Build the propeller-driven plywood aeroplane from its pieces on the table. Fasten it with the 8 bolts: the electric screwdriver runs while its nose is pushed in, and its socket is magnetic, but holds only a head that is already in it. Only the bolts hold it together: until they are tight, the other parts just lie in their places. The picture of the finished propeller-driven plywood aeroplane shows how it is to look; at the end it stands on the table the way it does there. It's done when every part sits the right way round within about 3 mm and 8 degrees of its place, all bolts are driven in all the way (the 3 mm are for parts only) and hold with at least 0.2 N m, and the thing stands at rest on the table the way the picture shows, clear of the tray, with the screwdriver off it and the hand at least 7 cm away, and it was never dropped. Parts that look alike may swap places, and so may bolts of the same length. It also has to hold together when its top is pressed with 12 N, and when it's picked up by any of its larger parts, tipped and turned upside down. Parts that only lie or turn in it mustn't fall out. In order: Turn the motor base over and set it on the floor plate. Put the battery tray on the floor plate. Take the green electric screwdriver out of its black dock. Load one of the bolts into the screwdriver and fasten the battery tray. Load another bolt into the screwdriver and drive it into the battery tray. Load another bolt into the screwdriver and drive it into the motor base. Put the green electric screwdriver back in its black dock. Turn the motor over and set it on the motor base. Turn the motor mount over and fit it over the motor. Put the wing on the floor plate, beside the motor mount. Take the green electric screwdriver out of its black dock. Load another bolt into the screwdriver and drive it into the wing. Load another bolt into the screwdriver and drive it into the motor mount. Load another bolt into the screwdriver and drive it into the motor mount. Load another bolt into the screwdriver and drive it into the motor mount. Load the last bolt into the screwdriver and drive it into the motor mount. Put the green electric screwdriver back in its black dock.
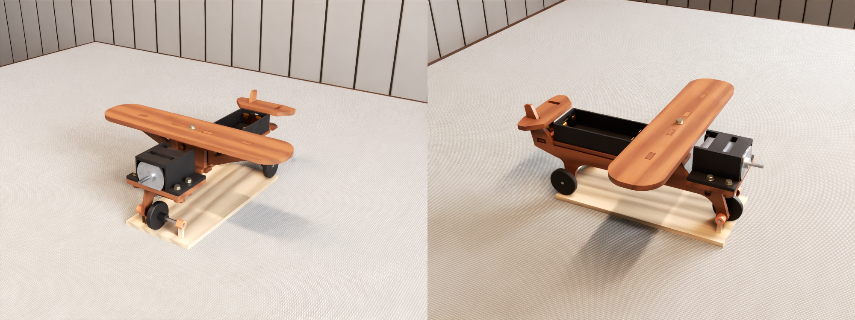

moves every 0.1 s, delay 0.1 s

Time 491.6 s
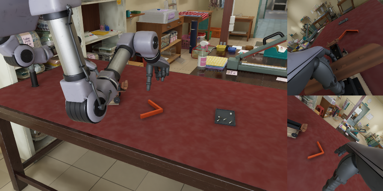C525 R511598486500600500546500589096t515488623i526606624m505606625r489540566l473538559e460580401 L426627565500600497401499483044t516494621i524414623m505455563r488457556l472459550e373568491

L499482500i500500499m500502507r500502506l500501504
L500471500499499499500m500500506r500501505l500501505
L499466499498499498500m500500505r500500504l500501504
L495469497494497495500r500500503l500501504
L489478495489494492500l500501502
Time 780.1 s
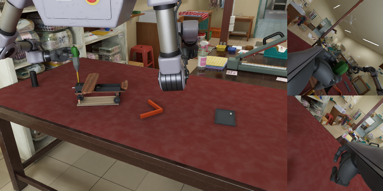C525 R553598550500600500521500598005t515532608i522560609m505544574r489540566l473538559e526580455 L406589572589503454454507411027t515475624i522433626m505433625r488434622l469438610e352560498

Li500518494r498503499
Li500518494r498503499
Li500518494r498503499
Li500518494r498503499
Li500518494r498503500
Li500518494r498502500
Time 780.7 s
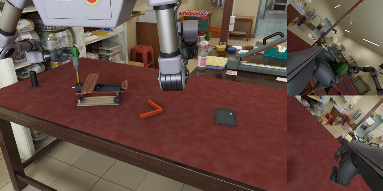C525 R553598550500600500521500598005t515532608i522560609m505544574r489540566l473538559e526580455 L406589572589503454454507411027t515475624i522433626m505433625r488434621l469438610e352560498

Li500518494r498503499
Li500518494r498504499
Li500518494r498503499
Ri500501500 Li500518494r498503499
R503505499500496500500t500496500i500504500 L500493500i500518494r498503499
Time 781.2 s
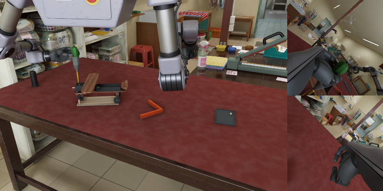C525 R553598550500600500521500598005t515532608i522560609m505544574r489540566l473538559e526580455 L406589572589503454454507411027t515475624i522433626m505433625r488434622l469438610e352560498

R509513496500490500500t500495500i500505500 L500483501i500518494r498503499
R517524492500482500500 L502474501i500518494r498503500
R524532489500474500500 L506469500500501500500i500518494r498502500
R529537488500469500500 L516472499501503500500i500518494r498503499
R532540487500467501500 L529479498502506499500i500518494r498504499
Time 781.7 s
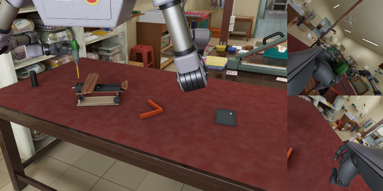C525 R561608546501600500492500600013t515527608i523565609m505544574r489540566l473538559e542576447 L407579571588504453453507412027t515475624i522433626m505433625r488434622l469438610e347556496

R534542487500466501500 L543485499502508499500i500518494r498503499
R536542486500466501500 L551486499503509499500i500518494r498503499
R535541486501467500500 L554485499503510499500i500518494r498503499
R531538487501469500500 L554486500504510500500i500518494r498503500
R526533490501472500500 L555486499504511500500t504467487i500518494r498502500
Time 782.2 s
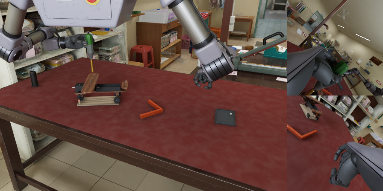C525 R579632538501600500434501575013t515527608i523565609m505544574r489540566l473538559e563565452 L433571570579506439439512422027t516475624i522433626m505433625r488434622l469438610e363566501

R519523494500479500500 L553486498503510500500i500518494r498503499
R511515496500488500500 L553485498503510500500i500518494r498504499
R504506498500495500500 L554485498504510500500t505467488i499519494m500510496r498504499
R501501499 L556484497504510499500i499519494r498503499
L556484497503510499500i499519494r498504499
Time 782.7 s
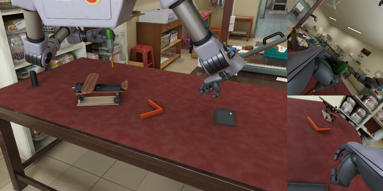C525 R585638537500600500420500560013t515527608i523565609m505544574r489540566l473538559e564564461 L461564569567509426426517435027t515475624i522433626m505433625r488434622l469438610e392573510

L553485496503510500500i499519494r498503499
L551486496504510500500i499519494r498503499
L545488497503508500500i499519494r498503499
L534491499502506500500i499519494r498503499
L519495500501503500500i499519494r498503499
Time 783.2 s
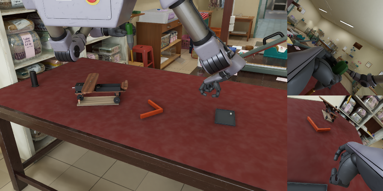C525 R585638537500600500420500560013t515527608i523565609m505544574r489540566l473538559e564564461 L483558567555512417417520448027t516475624i522433626m505433625r487434622l469438610e415571515

L507497500501501500500i499519494r498503500
Li499519494r498503500
Li499519494r498503499
Li499519494r498504499
Li499519494r498504499
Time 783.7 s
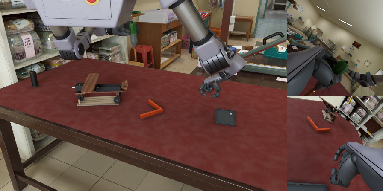C525 R585638537500600500420500560013t515527608i523565609m505544574r489540566l473538559e564564461 L486557566553513416416520449027t516475624i522433626m505433625r488434622l469438610e420569517

Lt504467488i499519494r498503499
Li499519494r498503499 B498492500
Li499519494r498503499 B494478500
Li499519494r498503499 B489462499
Li499519494r498503500 B486451499
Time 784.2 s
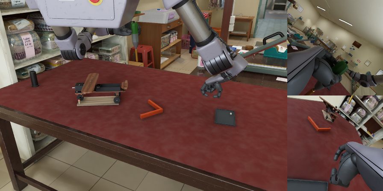C525 R589639535500600500420500560013t515527608i523565609m505544574r489540566l473538559e567564460 L490557564554513417416520449027t516475624i522433626m505433625r488434622l469438610e423569515

Li499519494r498503500 B485447499
Li499519494r498503499 B486453500
Li499519494r498504499 B489464500
Li499519494r498504499 B494481500
Li499519494r498503499
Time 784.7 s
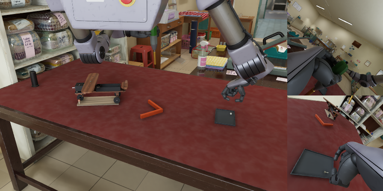C525 R612638522500600500420500560013t515527608i523565609m505544574r489540566l473538559e589564448 L512557552553513416416520450027t515475624i522433626m505433625r488434622l469438610e445569503

Li499519494r498504499
Li499519494r498503499
Li499519494r498503499
Li499519494r498503499
Li499519494r498503499
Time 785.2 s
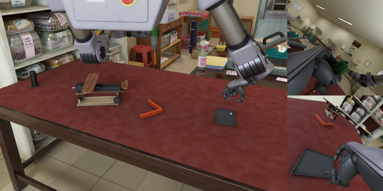C525 R611638523500600500420500560013t515527608i523565609m505544574r489540566l473538559e590564447 L512557553553513416416520450027t515475624i522433626m505433625r488434622l469438610e445569503

Li499519494r498503499
Li499519494r498503499
Li499519494r498503500
Li499519494r498503500
Li499519494r498503499
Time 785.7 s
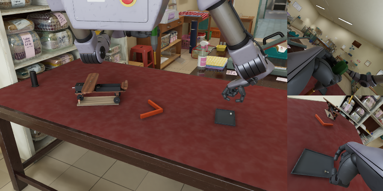C525 R611638523500600500420500560013t515527608i523565609m505544574r489540566l473538559e590564447 L512557553553513416416520450027t515475624i522433626m505433625r487434622l469438610e446569503

Li499519494r498504499
Li499519494r498504499
Li499519494r498503499
Li499519494r498503499
Li499519494r498503499
Li499519494r498503499
R500504501 Li499519494r498503499
R501514501500499500500 Li499519494r498503499
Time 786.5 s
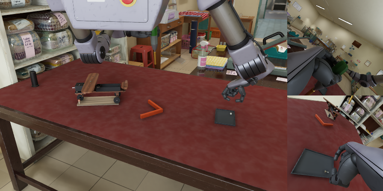C525 R611638523500600500420500560013t515527608i523565609m505544574r489540566l473538559e590564448 L512557553553513416416520450027t515475624i522433626m505433625r488434622l469438610e446569503

R501524501 Li499519494r498503500
R500532500500498500500 Li499519494r498503500
R499532499 Li499519494r498503499
R499524500 Li499519494r498504499
R499517500 Li499519494r498504499
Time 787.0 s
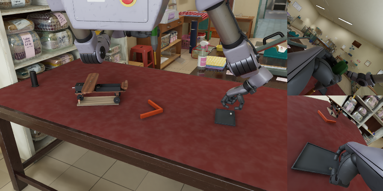C525 R611651523500600500419500558013t515527608i523565609m505544574r489540566l473538559e586565458 L512557553553513416416520450027t515475624i522433626m505433625r488434622l469438610e446569503

R499513500 Li499519494r498503499
R499511501 Li499519494r498503499
R498506502 Li499519494r498503499
R496501504 Li499519494r498503499
R494500504 Li499519494r498503499
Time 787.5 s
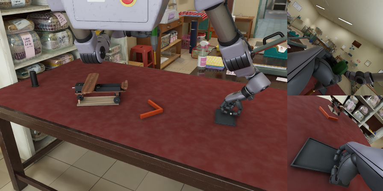C525 R610657523500600500419500558013t515527608i523565609m505544574r489540566l473538559e584564465 L512557553553513416416520450027t515475624i522433626m505433625r488434622l469438610e446569503

R493500505 Li499519494r498503500
R494500505 Li499519494r498503500
R495499505 Li499519494r498503499
R496500503 Li499519494r498504499
R497498502 Li499519494r498504499
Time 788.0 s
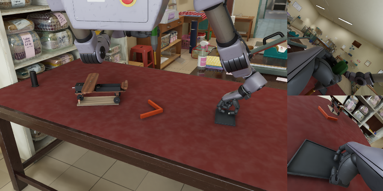C525 R607657525500600500419500558013t515527608i523565609m505544574r489540566l473538559e583565465 L512557553553513416416520450027t515475624i522433626m505433625r488434622l469438610e446569503

R499496501 Li499519494r498503499
R500492500 Li499519494r498503499
R501487500 Li499519494r498503499
R501487500 Li499519494r498503499
Li499519494r498503499
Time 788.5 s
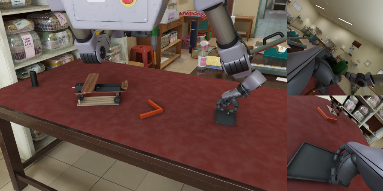C525 R606654525500600500419500558013t515527608i523565609m505544574r489540566l473538559e583566461 L512557553553513416416520450027t515475624i522433626m505433625r488434622l469438610e446569503

R499498500 Li499519494r498503500
Li499519494r498503500
R500500500 Li499519494r498503499
Li499519494r498504499
Li499519494r498504499
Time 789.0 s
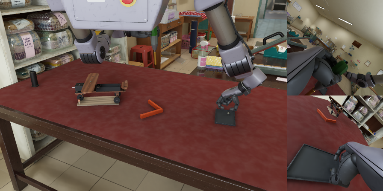C525 R606652525500600500419500558013t515527608i523565609m505544574r489540566l473538559e583566459 L512557553553513416416520450027t515475624i522433626m505433625r488434622l469438610e446569503

Li499519494r498503499
Li499519494r498503499
Li499519494r498503499
Li499519494r498503499
Li499519494r498503499
Li499519494r498503499
Li499519494r498503500
Li499519494r498503500
Li499519494r498503499
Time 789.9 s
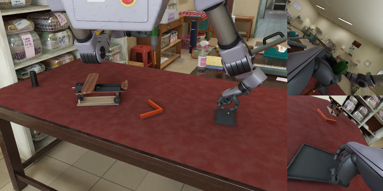C525 R607652525500600500419500558013t515527608i523565609m505544574r489540566l473538559e583566459 L512557553553513416416520450027t515475624i522433626m505433625r487433622l469438610e446569503

Li499519494r498504499
Li499519494r498504499
Li499519494r498503499
Li499519494r498503499
Li499519494r498503499
Li499519494r498503499
Li499519494r498503499
Li499519494r498503500
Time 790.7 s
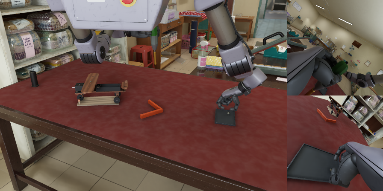C525 R607652525500600500419500558013t515527608i523565609m505544574r489540566l473538559e583566459 L512557553553513416416520450027t515475624i522433626m505433625r487434622l469438610e446569503

Li499519494r498503500
Li499519494r498503499
Li499519494r498504499
Li499519494r498504499
Li499519494r498503499
